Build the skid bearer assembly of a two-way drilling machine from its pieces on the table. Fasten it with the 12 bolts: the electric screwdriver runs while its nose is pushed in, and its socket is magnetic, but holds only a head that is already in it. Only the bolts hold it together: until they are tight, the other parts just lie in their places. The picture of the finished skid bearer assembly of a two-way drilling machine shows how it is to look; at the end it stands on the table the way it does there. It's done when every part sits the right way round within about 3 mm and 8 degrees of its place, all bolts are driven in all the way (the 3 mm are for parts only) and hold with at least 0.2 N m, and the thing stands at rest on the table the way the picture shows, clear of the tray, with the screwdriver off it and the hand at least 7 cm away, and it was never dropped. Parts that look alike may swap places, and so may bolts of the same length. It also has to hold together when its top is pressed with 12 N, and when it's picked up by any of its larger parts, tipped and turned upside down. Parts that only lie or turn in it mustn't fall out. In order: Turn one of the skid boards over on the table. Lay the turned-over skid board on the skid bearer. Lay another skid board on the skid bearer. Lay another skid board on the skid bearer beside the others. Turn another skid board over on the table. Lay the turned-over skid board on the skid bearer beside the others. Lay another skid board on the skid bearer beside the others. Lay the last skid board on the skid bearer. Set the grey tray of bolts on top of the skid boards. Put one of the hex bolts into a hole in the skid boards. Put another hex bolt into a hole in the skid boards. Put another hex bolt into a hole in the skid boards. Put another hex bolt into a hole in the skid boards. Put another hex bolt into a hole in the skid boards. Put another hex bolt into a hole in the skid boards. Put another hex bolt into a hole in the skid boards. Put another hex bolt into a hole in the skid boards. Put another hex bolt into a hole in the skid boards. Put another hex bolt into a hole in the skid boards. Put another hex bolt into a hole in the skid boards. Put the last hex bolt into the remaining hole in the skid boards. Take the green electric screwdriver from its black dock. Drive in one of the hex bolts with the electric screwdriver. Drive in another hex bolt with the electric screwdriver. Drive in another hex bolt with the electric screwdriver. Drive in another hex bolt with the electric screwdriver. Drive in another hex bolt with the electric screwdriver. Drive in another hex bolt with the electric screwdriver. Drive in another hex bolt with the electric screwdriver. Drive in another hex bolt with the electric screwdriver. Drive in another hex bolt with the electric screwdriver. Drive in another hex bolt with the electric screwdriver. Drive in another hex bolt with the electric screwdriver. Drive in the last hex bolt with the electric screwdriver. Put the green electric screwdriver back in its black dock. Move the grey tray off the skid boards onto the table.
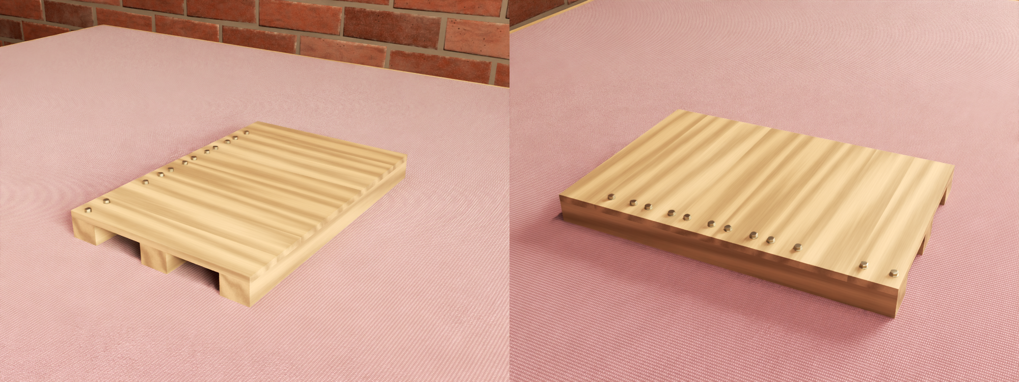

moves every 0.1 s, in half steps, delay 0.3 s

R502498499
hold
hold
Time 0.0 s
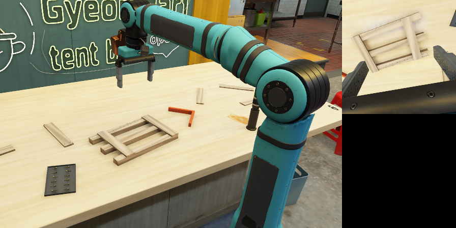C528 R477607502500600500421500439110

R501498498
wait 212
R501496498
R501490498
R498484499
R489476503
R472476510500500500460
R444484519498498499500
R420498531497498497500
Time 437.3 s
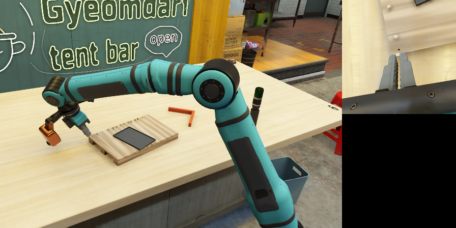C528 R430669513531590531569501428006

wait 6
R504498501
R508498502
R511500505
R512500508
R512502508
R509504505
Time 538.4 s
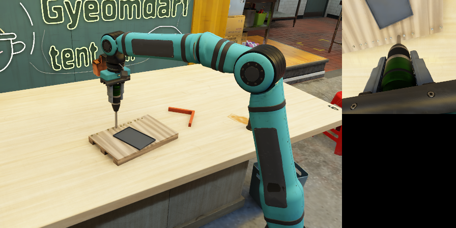C528 R454642536499600501428500431038

R502512501
hold
hold
hold
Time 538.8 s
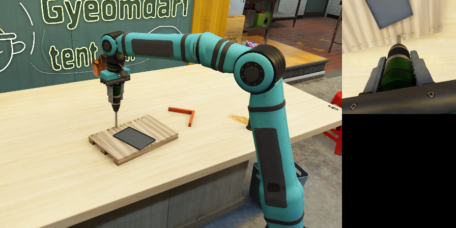C528 R454642536499600501428500431038

hold
hold
hold
hold
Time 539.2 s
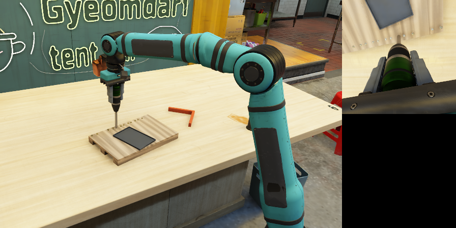C528 R454642536499600501428500431038

hold
hold
hold
hold
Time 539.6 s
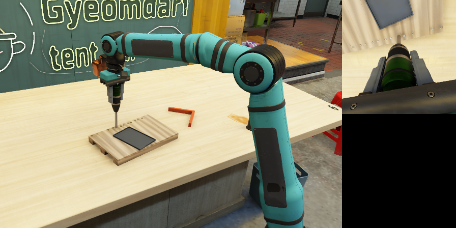C528 R454642536499600501428500431038

hold
hold
hold
hold
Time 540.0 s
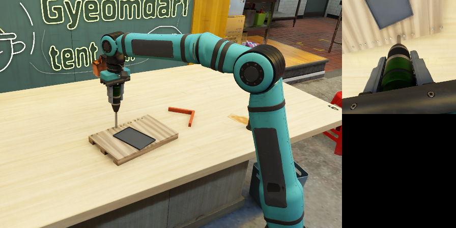C528 R454642536499600501428500431038

hold
hold
hold
hold
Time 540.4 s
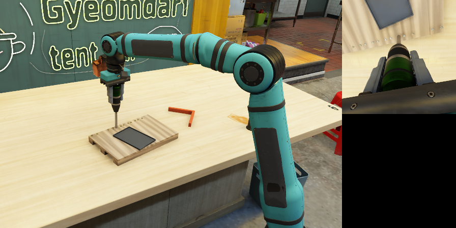C528 R454642536499600501428500431038

hold
hold
hold
hold
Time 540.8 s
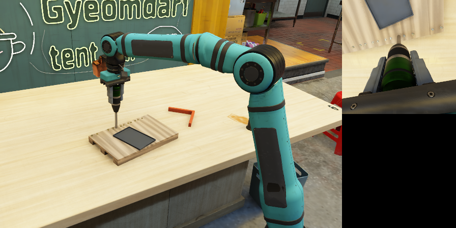C528 R454643536499600501428500431038

hold
hold
R502506501
hold
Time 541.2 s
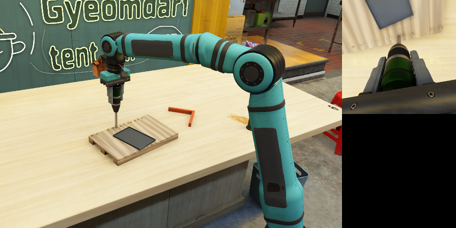C528 R454643536499600501428500431038

hold
hold
hold
hold
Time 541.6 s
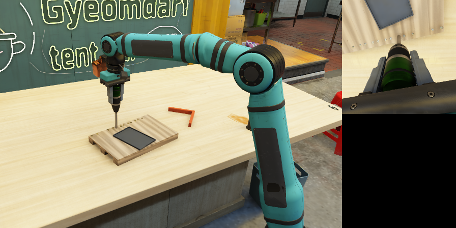C528 R454643536499600501428500431038

hold
hold
hold
hold
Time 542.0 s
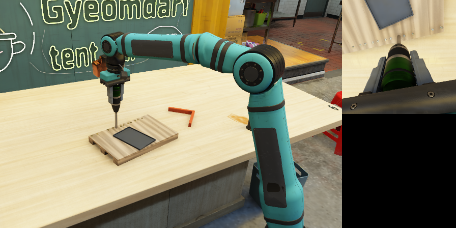C528 R454643536499600501428500431038

hold
hold
hold
R502500501
R502494501
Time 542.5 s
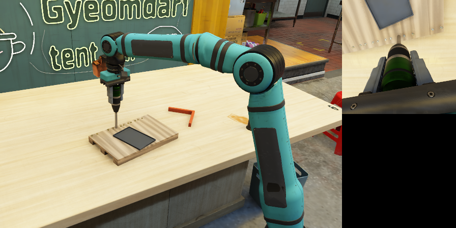C528 R454643536499600500428500431038

R502488501
R500482500
R501478498
R495472494
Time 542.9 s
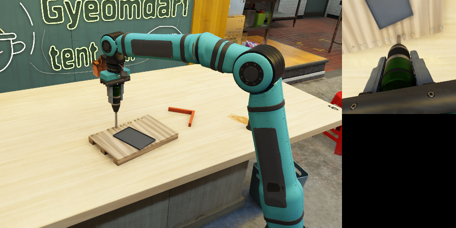C528 R454642536500600500428500431038

R490472493
R484478491
R481488492
R487492494
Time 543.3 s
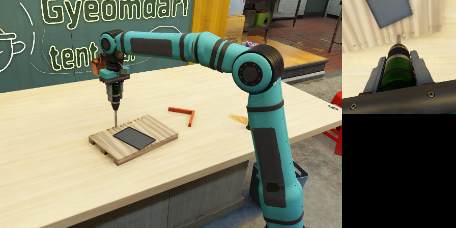C528 R453639535499600501428500431038

hold
R501494498
hold
hold
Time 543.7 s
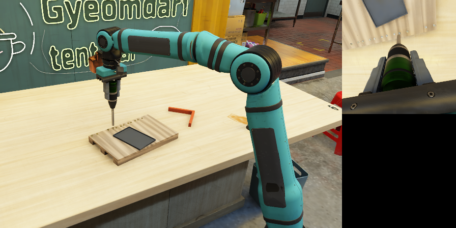C528 R450638535500600501428500431038

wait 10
R505496497
R506496495
R509498492502500501500
R509498492
R508500494501500502500
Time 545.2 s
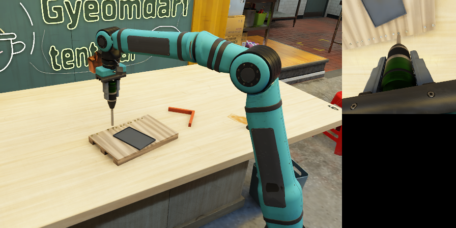C528 R450638534500600500428500431038

R507502496
R505504497
R504504499
R502504499
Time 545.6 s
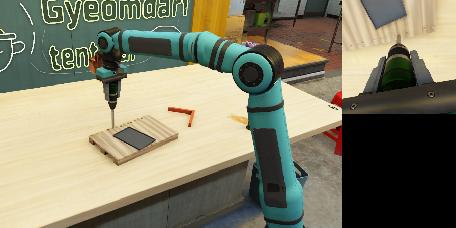C528 R451639533499600501428500431038

R502506501
R502508501
R502510501
R500512500
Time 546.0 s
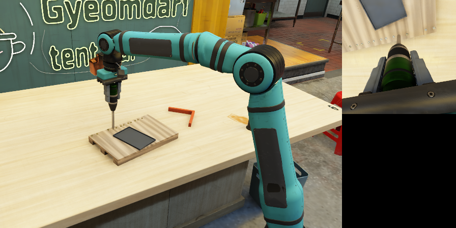C528 R451640533498600501428500431038

R501510498
R502508499
R502508499
R504508499
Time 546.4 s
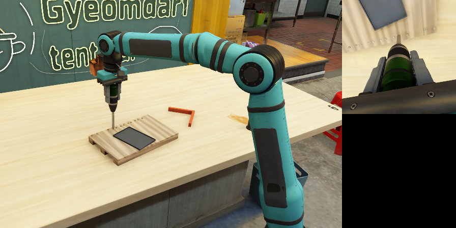C528 R451641533499600501428500431038

hold
hold
R502508501
hold
